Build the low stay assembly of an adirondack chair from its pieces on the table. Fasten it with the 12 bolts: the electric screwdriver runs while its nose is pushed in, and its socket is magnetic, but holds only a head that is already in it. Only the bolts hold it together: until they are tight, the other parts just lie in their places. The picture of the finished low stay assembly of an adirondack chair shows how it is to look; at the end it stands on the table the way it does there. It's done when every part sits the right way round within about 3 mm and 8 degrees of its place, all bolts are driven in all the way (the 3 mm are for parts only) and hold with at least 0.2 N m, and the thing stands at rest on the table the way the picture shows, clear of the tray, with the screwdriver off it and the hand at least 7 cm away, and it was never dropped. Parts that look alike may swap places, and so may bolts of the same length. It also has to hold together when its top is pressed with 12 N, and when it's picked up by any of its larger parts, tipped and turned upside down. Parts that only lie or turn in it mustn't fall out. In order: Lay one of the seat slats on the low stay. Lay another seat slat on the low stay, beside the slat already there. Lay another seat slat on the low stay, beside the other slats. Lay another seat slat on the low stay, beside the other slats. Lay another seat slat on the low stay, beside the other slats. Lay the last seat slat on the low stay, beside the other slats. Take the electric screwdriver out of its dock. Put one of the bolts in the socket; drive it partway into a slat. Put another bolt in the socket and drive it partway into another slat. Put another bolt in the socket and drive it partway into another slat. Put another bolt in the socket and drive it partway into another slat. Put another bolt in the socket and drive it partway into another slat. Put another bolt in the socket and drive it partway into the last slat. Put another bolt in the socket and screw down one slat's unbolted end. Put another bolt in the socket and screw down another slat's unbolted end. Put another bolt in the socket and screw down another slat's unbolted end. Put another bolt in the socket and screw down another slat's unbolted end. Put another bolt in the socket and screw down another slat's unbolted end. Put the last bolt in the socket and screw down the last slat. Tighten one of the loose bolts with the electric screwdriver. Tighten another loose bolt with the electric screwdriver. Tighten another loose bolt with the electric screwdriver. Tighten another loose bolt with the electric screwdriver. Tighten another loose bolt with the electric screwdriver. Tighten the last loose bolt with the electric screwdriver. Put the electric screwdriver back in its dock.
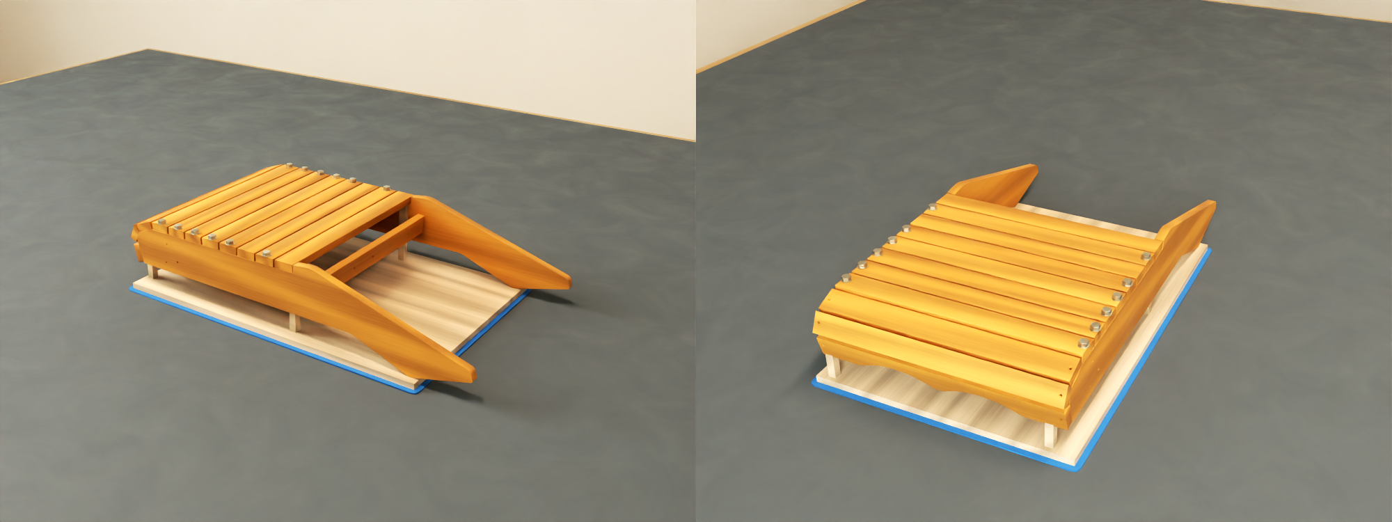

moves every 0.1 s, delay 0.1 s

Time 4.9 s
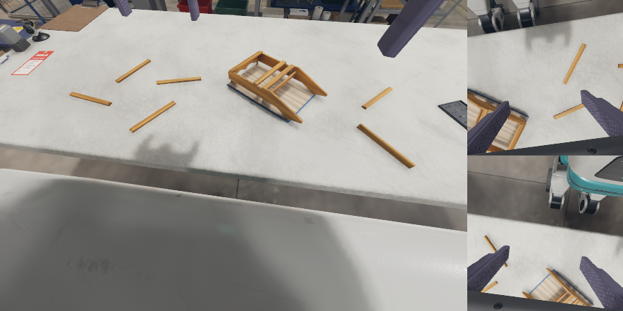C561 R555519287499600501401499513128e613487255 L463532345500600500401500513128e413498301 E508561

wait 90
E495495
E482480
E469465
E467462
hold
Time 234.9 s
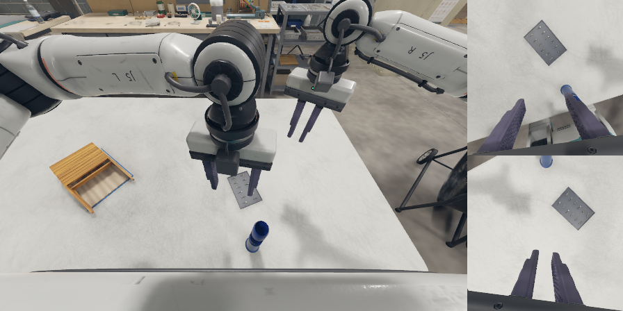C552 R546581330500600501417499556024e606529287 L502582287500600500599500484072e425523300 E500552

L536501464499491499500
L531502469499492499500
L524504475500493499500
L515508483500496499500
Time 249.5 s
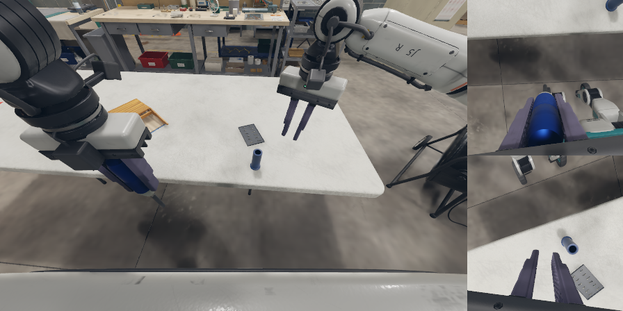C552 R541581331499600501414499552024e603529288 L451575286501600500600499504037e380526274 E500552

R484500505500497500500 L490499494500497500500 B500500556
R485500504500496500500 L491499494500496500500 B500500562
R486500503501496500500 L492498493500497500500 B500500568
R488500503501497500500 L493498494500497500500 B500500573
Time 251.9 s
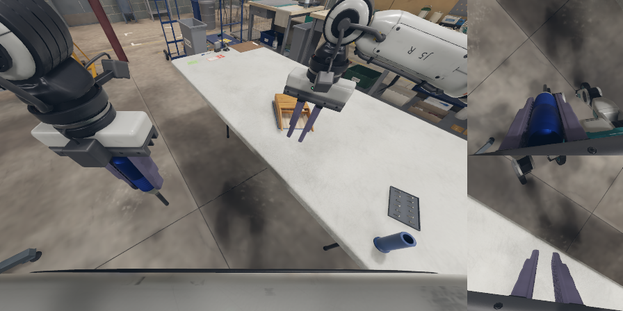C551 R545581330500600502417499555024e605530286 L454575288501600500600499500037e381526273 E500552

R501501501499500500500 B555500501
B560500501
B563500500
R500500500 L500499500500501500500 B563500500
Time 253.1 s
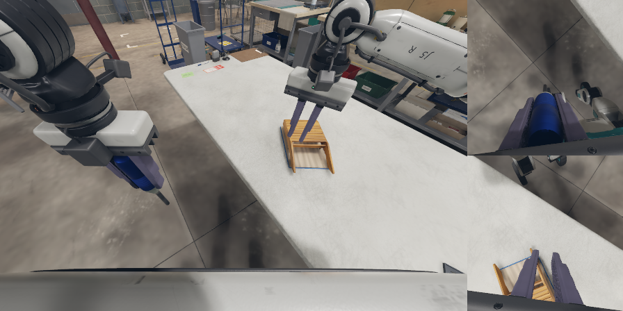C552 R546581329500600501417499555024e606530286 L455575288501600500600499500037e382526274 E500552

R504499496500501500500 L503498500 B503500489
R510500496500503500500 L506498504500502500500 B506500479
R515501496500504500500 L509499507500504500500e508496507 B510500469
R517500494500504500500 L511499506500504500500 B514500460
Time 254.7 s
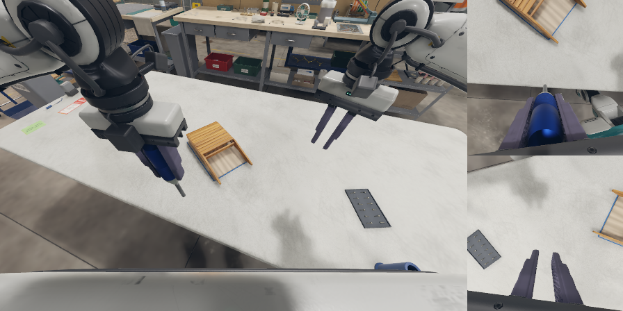C552 R561580322500600501425499566024e616531279 L465575294501600500599499486037e389524279 E500552

R496500502500499500500 L497498498 B522498434
R494500503500498500500 L496498497500498500500 B520499440
R491500505500497500500 L494499496500497500500 B517499447
R489499505500497500500 L492499495500497500500 B515499454
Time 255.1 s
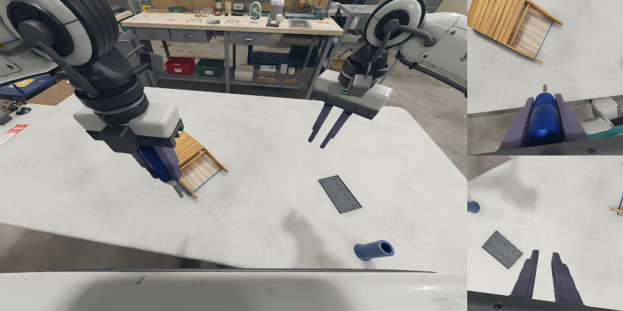C552 R558580324500600501423499564024e615531279 L463575293501600500599499489037e389524282 E500552

R488499505500497500500 L491498495500497500500 B512500463
R486500506500497500500 L490498495500497500500 B509500472
R485500507501497499500 L489499494500497500500 B506500481
R485499507501496500500 L489499494500496500500 B503500490
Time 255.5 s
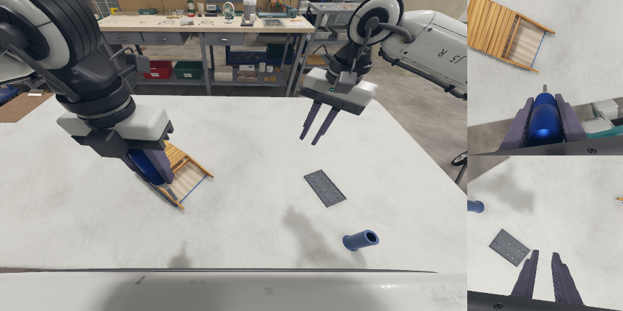C552 R553580326500600501421499561024e611531283 L459575291501600500600499493037e386525279 E500552

R484499506500496500500 L490499494500496500500
R485500505500496500500 L491499494500496500500
R490500504 L493498496
R496500502500499500500 L497498498500499500500
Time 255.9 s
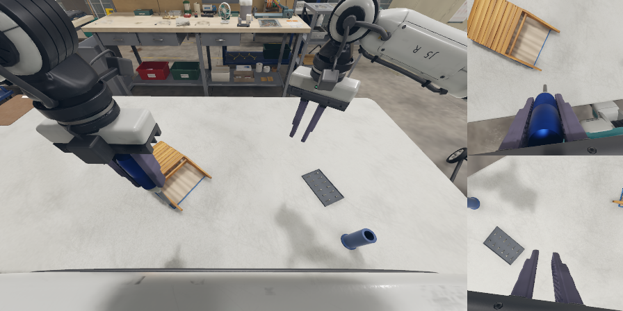C552 R546580329500600501417499556024e607530287 L455575288501600500600499499037e383525276 E500552

R499500501
hold
hold
hold
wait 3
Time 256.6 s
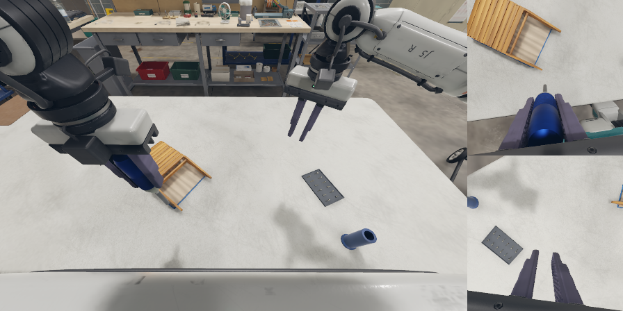C552 R546580330500600501417499556024e605530288 L455575288501600500600499500037e382525275 E500552

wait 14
R505504500500501500486
R513511499500504500500
R522519498500507499500
R530526497501509499500
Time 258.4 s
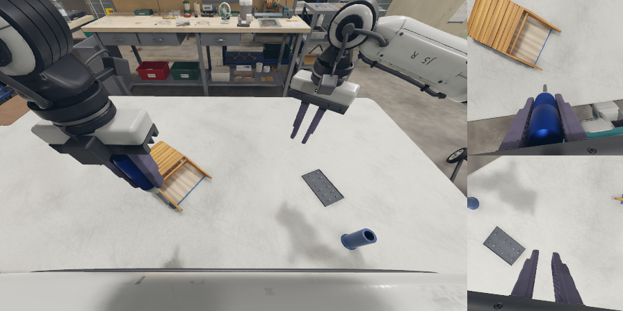C552 R550583329500600501419500559014e607531286 L455575288501600500600499500037e382525275 E500552

R534530497501510499500
R536531497500511499500
R536532498500511499500
R535532498501510500500
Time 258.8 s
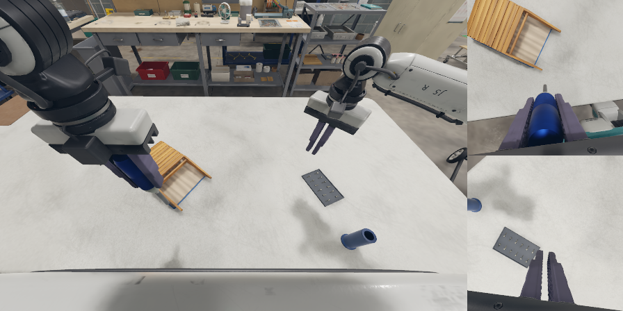C552 R565597328502600501430500571009e616537278 L455575288501600500600499500037e382525275 E500552

R535531497501510500500
R536531496501511499500
R537531497501511499500
R536531498501510499500
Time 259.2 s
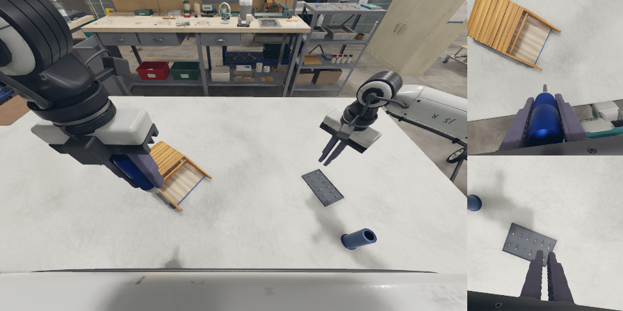C552 R580611327503600502442500582009e624541268 L455575288501600500600499500037e382525275 E500552

R536531498501510499500
R536531497501511499500
R532530497501510499500
R523527499501507499500
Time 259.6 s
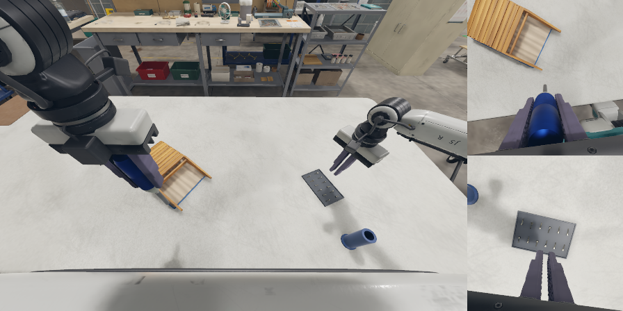C552 R596625326504600502456500590009e628544261 L455575288501600500600499500037e382525275 E500552

R513522500
R505516500501501500500
R501511500
R499506500
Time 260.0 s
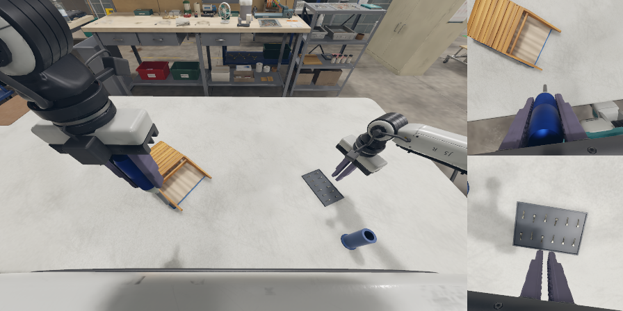C552 R601634326505600503461499592009e628547259 L455575288501600500600499500037e382525275 E500552

R499503500
hold
hold
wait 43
R500502499500501498500
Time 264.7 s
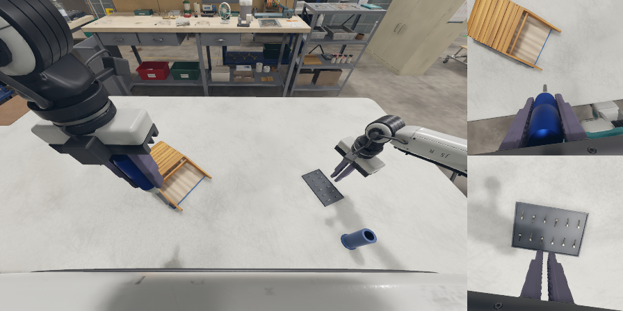C552 R601635326505600503461499592009e628547259 L455575288501600500600499500037e382525275 E500552

R499504497501502496500
R498506495502502495500
R499507495502503495500
R499508496501503495500
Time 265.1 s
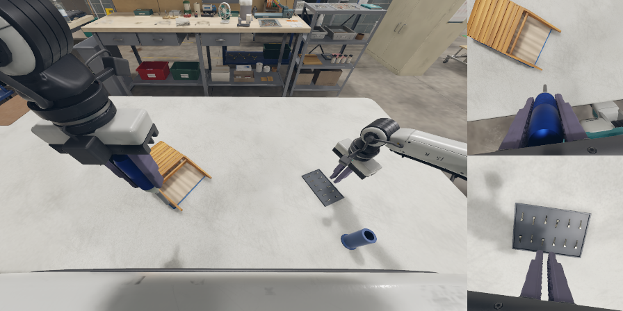C552 R601637325510599505463499593009e628548259 L455575288501600500600499500037e382525275 E500552

R499509496501502496500
R499509497502502496500
R500509497502502497500
R500510498
